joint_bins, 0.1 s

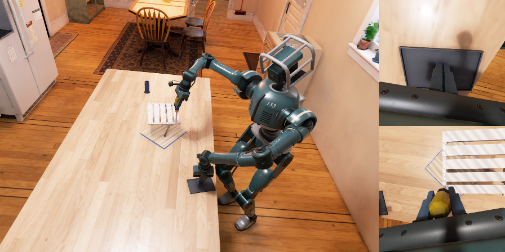R joints 109 68 -100 111 -94 83 -129, 473 -334 272, 29 -4 -96, -16 -99 0, 28. L joints 85 15 -119 75 -86 60 125, 499 75 15, 0 0 -100, -91 42 0, 2. Torso joints 391. Base. Camera 1070 781 1180, -41 -65 -64, -88 47 9

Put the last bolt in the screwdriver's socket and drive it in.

127 128 128 128 128 127 128 34 128 128 128 128 128 128 128 0 128 128 128 128
